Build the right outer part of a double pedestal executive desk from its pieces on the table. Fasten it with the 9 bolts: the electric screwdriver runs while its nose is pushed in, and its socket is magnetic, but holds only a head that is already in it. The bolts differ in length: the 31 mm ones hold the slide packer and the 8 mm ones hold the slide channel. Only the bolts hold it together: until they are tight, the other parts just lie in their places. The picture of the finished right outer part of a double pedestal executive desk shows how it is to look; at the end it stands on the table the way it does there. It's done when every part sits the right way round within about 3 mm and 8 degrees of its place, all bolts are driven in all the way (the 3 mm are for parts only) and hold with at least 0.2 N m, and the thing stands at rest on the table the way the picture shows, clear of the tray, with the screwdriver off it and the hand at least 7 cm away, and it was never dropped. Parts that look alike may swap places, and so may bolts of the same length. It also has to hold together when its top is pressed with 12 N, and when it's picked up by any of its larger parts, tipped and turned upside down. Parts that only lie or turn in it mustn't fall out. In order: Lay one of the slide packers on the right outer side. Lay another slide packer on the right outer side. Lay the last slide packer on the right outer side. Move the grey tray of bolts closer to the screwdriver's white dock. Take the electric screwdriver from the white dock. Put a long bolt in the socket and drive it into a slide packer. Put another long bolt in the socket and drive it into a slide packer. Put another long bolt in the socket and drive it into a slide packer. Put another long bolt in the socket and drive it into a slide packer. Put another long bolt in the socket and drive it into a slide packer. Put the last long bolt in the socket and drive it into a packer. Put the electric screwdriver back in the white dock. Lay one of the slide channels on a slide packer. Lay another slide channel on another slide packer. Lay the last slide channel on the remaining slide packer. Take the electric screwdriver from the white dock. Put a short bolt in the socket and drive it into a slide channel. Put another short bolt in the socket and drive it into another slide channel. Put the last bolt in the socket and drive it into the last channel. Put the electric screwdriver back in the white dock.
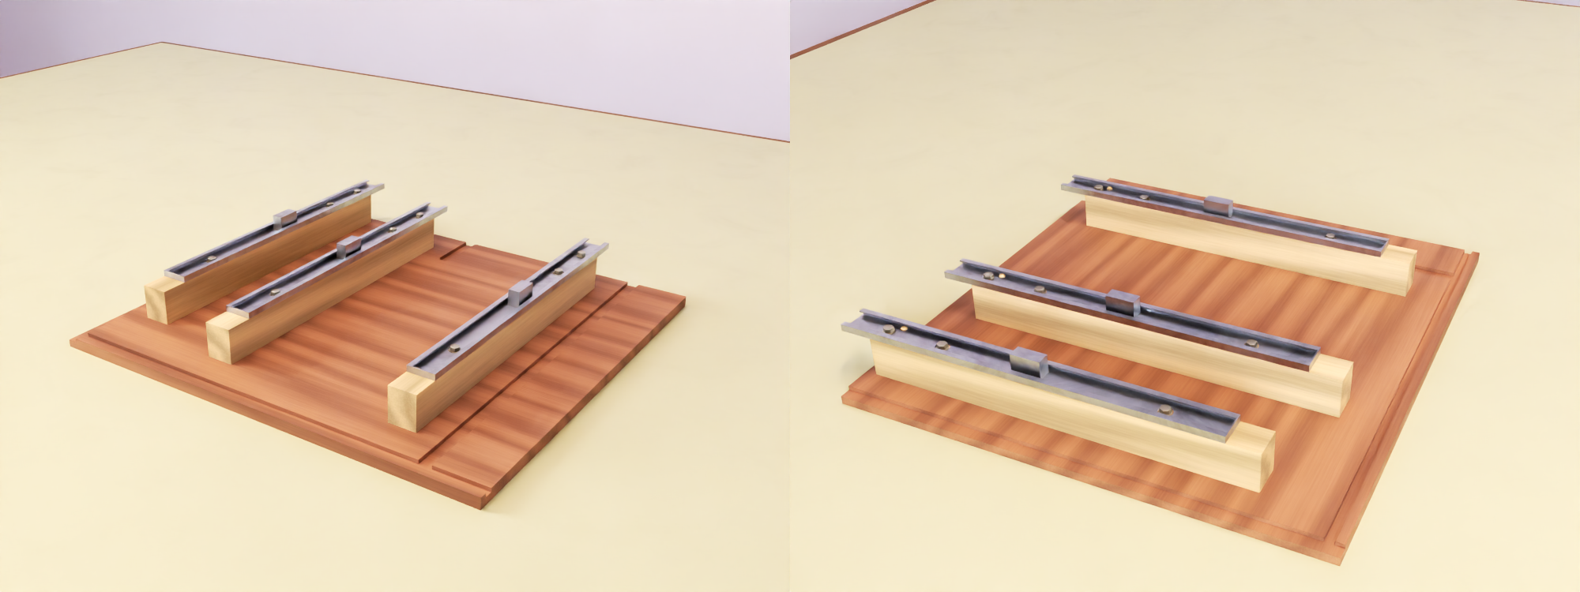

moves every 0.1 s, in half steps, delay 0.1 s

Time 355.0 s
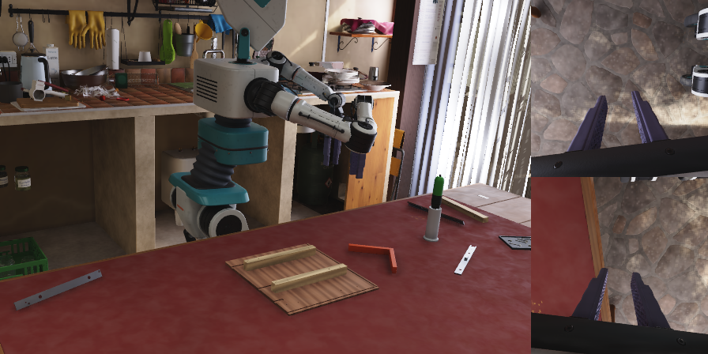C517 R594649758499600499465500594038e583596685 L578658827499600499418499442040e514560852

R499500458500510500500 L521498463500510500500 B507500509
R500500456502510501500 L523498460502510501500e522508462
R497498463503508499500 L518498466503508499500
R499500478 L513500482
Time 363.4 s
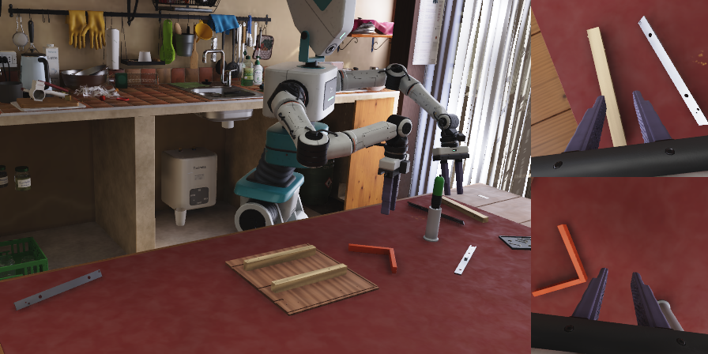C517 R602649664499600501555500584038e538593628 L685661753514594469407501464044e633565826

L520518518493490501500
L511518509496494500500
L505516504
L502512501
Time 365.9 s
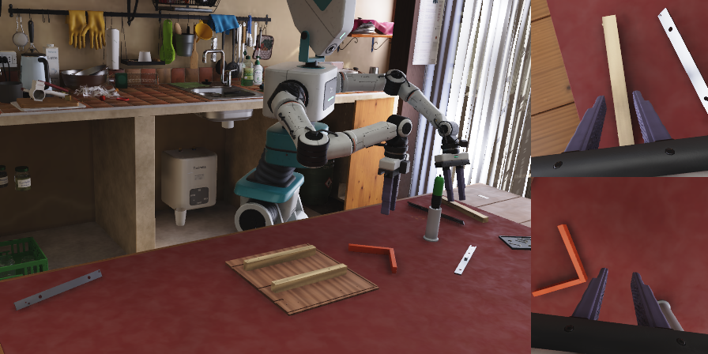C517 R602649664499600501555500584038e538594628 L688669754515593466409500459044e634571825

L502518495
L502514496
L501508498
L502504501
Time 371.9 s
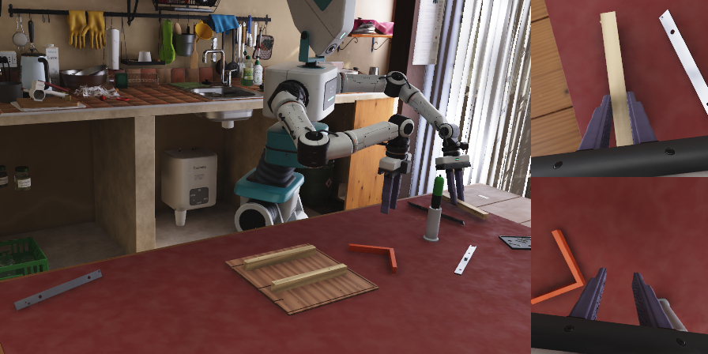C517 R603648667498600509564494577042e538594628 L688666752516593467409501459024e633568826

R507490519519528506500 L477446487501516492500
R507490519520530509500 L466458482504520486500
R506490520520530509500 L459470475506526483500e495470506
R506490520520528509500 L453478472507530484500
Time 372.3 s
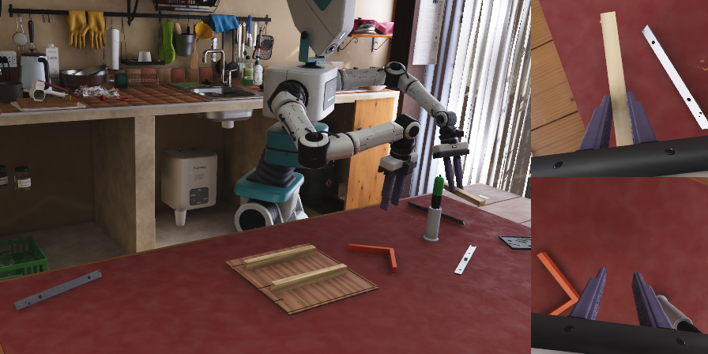C517 R605645671496597524580489559042e539595628 L682655749519592467405509472024e632560828

R506490520519528511500 L451478473507530484500e495486506
R506488520520528514500 L451480471508530482500
R506486520520528514500 L454480470506530481500
R507486519519526515500 L451478471508530482500
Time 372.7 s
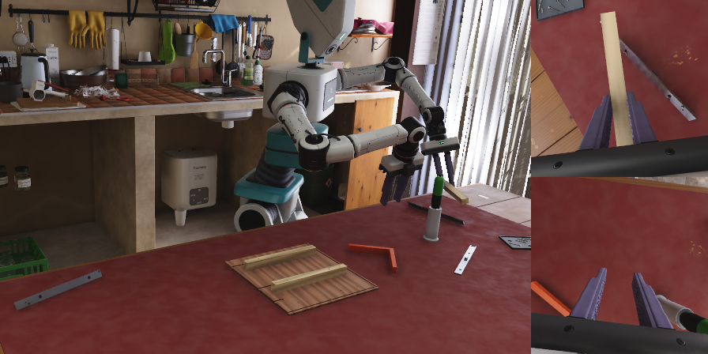C517 R606643675494591540591489539042e539596629 L672651742524591467403524495024e631555827

R508488521519526517500 L448480474508530482500
R508488521519526517500 L448482474510530483500
R506488520519526517500 L448482470510530483500
R505488518518524519500 L449482468511530481500
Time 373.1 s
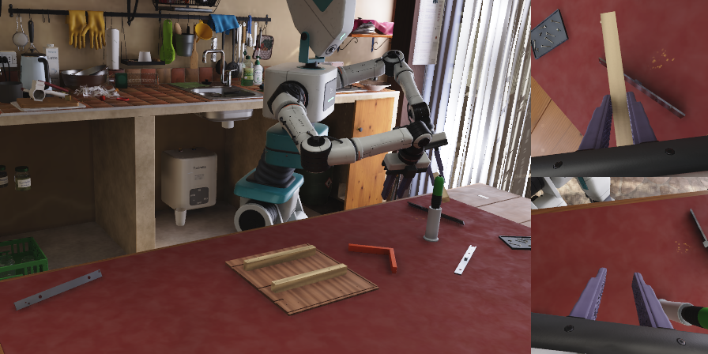C517 R608640680492584554598497518042e541598630 L661646736530590467409537519024e630549823

R507488519520524520500 L450482469511530481500
R507488519519524522500 L450482471511530481500
R508488517519522522500 L450480471511528481500
R507486519519520522500 L451480473513528482500
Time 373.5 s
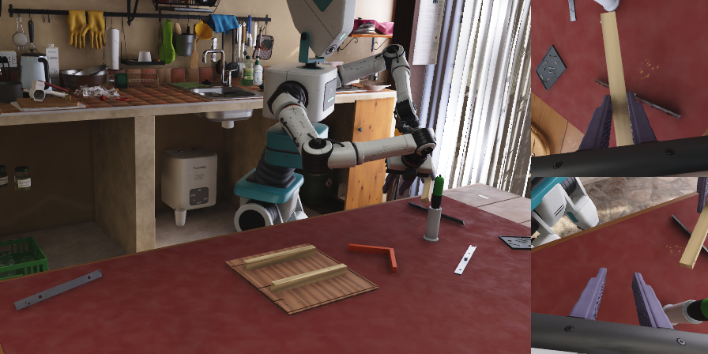C517 R609637684491574567599512501042e542600631 L650642730536587467423548543024e628543815

R507486519518520523500 L451480473513528482500
R507486519517520525500 L451482473513528482500
R505486518517520525500 L451482471515528482500
R505486518517518525500 L453482472515528482500
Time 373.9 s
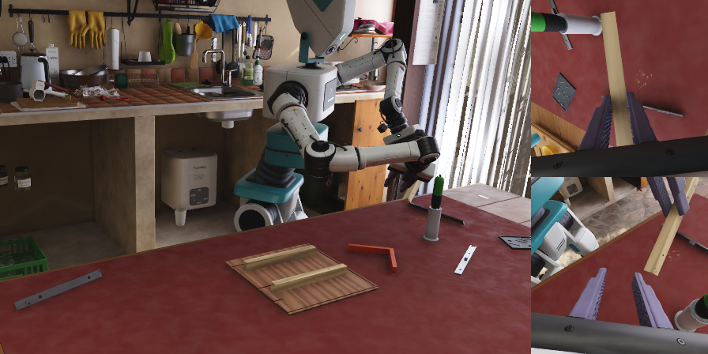C517 R611634688489562578594531488042e544602632 L639638723542585468442552562024e624537805

R507486519517516525500 L453480472515528482500
R507488519517514525500 L453480472515528482500e469470447
R505490518515514524500 L452482474515528482500
R503494517511512518500 L452482474515526482500
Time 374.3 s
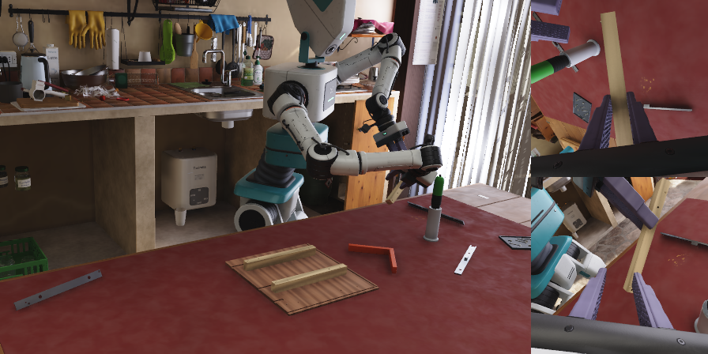C517 R612631692488549586584551483042e546603634 L628633717546583468464550579024e618531793

R500500520508508512500 L457482474515524482500
R499504522505504509500 L466484478512520488500
R497506521 L474488486509514491500
R499506517 L484494493504508495500
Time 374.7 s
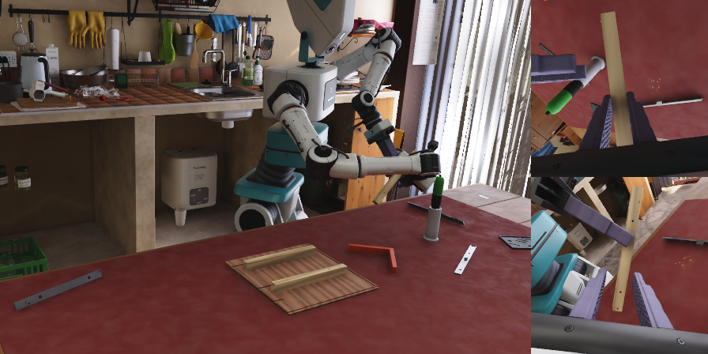C517 R612631696488543590578560482042e545605635 L620630712550580468484545588024e611528785

R499506513 L493498497501504498500
R499504508 L498498499
hold
hold
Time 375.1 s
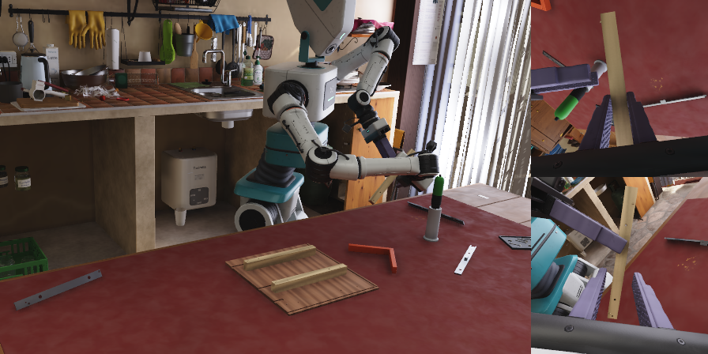C517 R612632699488543589578559482042e545606635 L618629711551580468487544589024e611527785

hold
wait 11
R500502504
R499506513
R497510521
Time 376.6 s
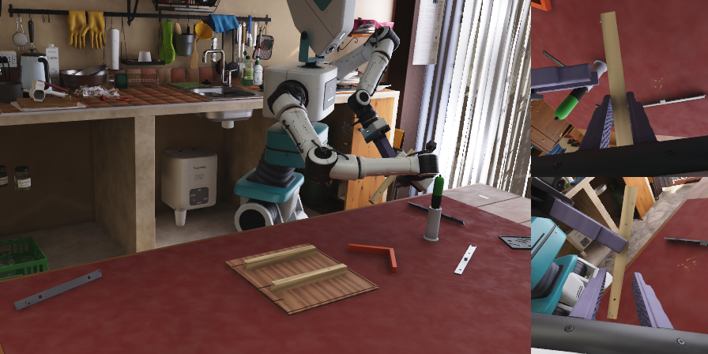C517 R612633699488543589578559482042e545606635 L618629711551580468487544589024e611528785

R497510525 L500500500501500498500
R497508525498498499500
R497508521 L501500498500500500500
R497506516
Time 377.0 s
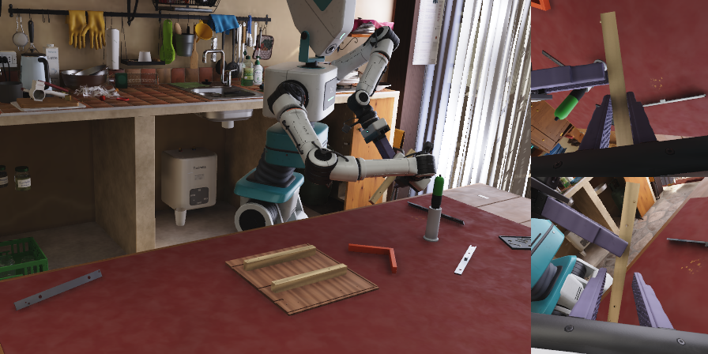C517 R611635705488544589579559482042e545607636 L618629711551580468487544589024e611528784

R498506510 L500500500
R499504506
R499502506
hold
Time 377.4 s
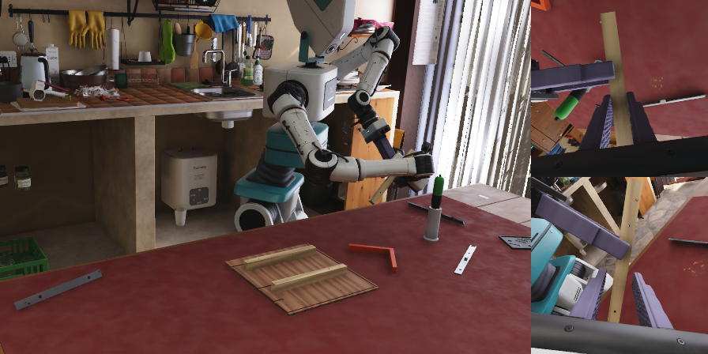C517 R611636707488544589579559482042e545608636 L618629711551580468487544589024e611528785

hold
R500500500500500500460
R500500500500500500460
R500500500500500500460
hold
R500500500500500500469
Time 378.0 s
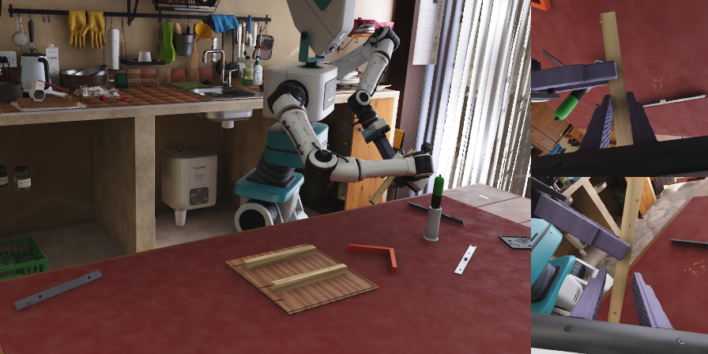C517 R611636707488544589579559482021e545608636 L618629711551580468487544589024e611528785

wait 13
L500500500500500500520
hold
hold
hold
hold
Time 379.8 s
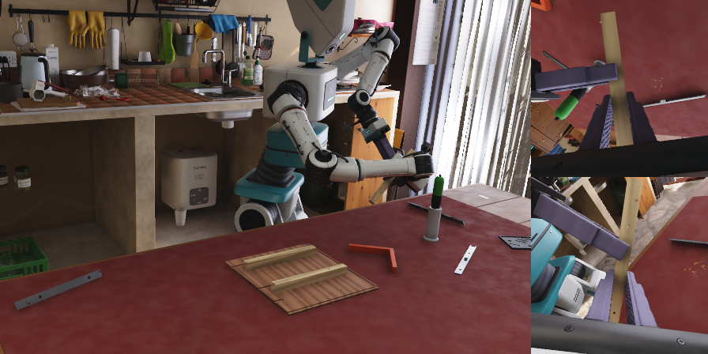C517 R611636707488544589579559482018e545608636 L618629711551580468487544589036e611528785

hold
L497498501
L484476510
L470450522
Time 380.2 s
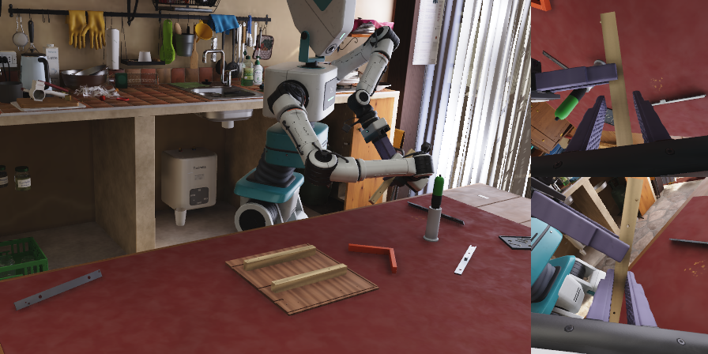C517 R611636707488544589579559482018e545608636 L617627712551580468487544589044e610526786

R496500494 L475456522
R491502485496502500500 L493480516501498503500
R484506467492502503500 L507496514502496505500
R477510450488502503500 L514502517499494506500e506496520
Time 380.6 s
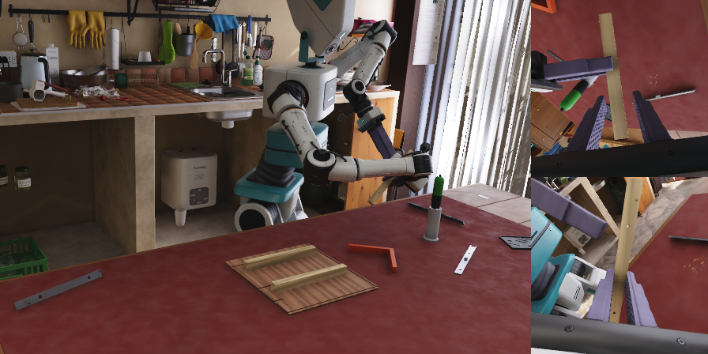C517 R609637704488547588578559479018e543607634 L614621716550581469485543589044e610522791

R465514432484504502500 L519504522499492508500
R456518418481504503500 L523506526500492511500
R452518408479504503500 L530512531501490512500
R451518405478504505500 L538516537501488513500
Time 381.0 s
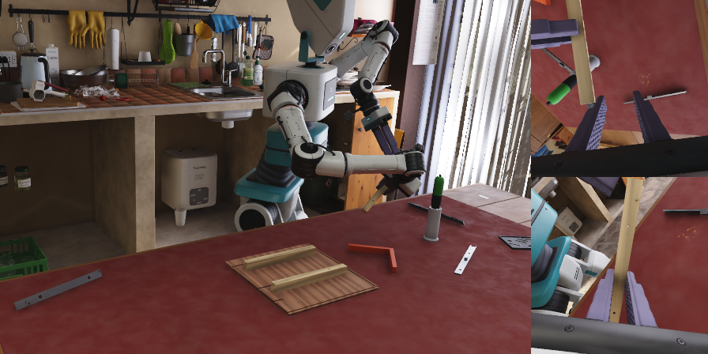C517 R600640686491558581576556468018e532600629 L620623722546584472476542587044e613523799

R452516408478504505500 L538520542501488513500
R455516411476504504500 L537524543501486513500
R455516411477504503500 L535524544502486514500
R454518407477504503500 L535520544502486514500
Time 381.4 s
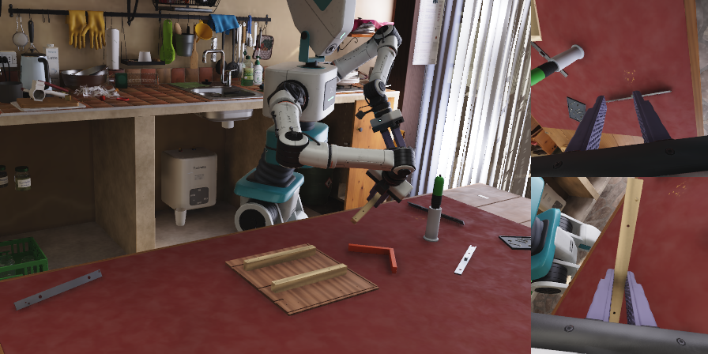C517 R590644666491571570573552456018e521592625 L628628732539589476463539585044e619528809

R453518406479506503500 L533520548501486513500e513514550
R452516408479506503500 L531518549501486513500
R451514405477506503500 L528518550502486514500
R452512403477506503500 L527520552502486514500
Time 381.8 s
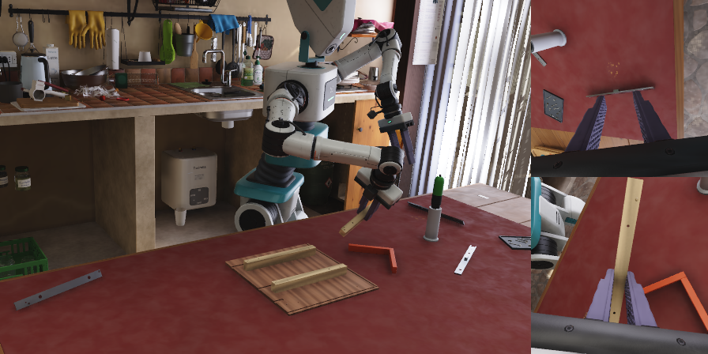C517 R579648645493582557570545444018e512585624 L635632743531593481450533580044e622532820

R455514405478506501500 L524520553503486512500
R455514405478506501500 L522520554503486512500
R453514404478508501500 L520520553503486512500
R453514406478508501500 L517520554504486511500e505532546
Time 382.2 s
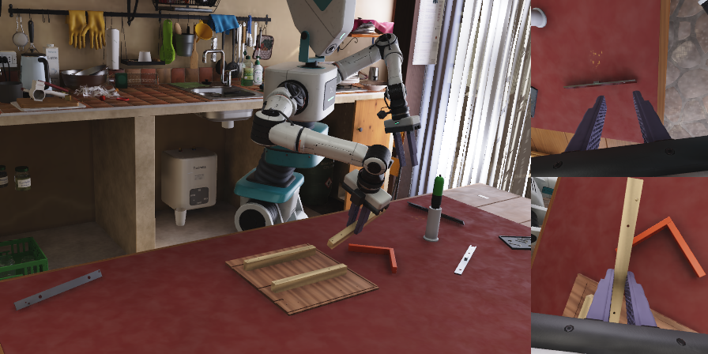C517 R569651624495590543566535434018e505578625 L640636754523596485439526575044e623537831

R453514406478508501500 L515518555504486511500
R454512407478508501500 L516518558504486511500e502534549
R454514407476508500500 L514518557504486511500e501542551
R455514405476508500500 L511518558504486511500
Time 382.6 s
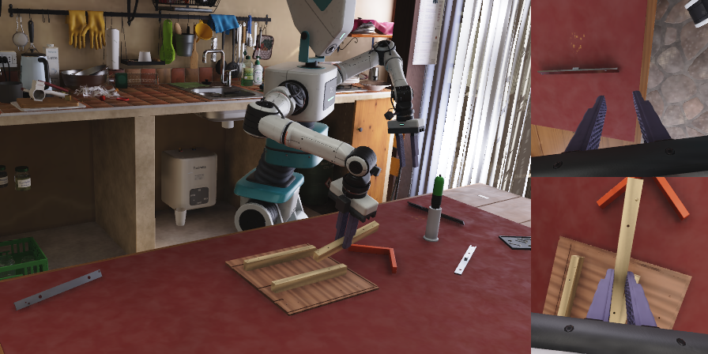C517 R559654603497596528562523425018e500574626 L643641767517598490430519568044e624545842

R455512405478508499500 L508518559506486511500
R454512407478508499500 L508518559506488511500e494534543
R453512410477508498500 L506520560505488509500
R456512414477508498500 L503520561505486509500
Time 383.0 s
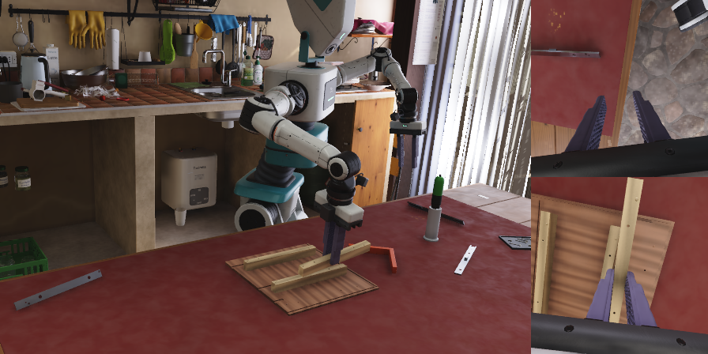C517 R548657582499599512558510419018e498571626 L644645780509599495422511561044e621552852

R461518425481506498500 L502516558505488509500e485524537
R472524441486504498500 L502514554505490509500e485532537
R484526462489504500500 L503512547506490507500
R492526479 L502510540505492504500
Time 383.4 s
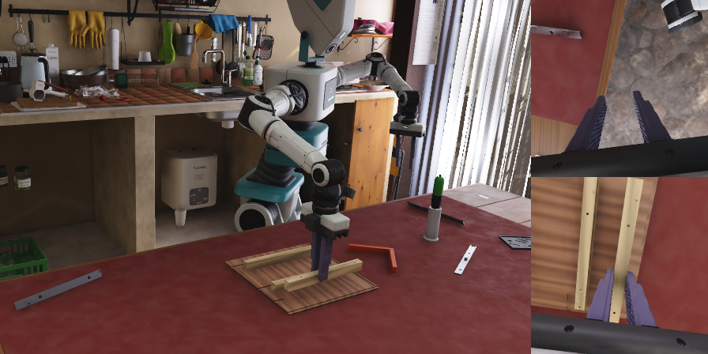C517 R542661569501600501554500416018e499572626 L645648792503600499416503555044e618557860

R496524489 L500506533503492503500
R499520497 L499506530503494503500
R502516501 L502506521503496503500
R502512501
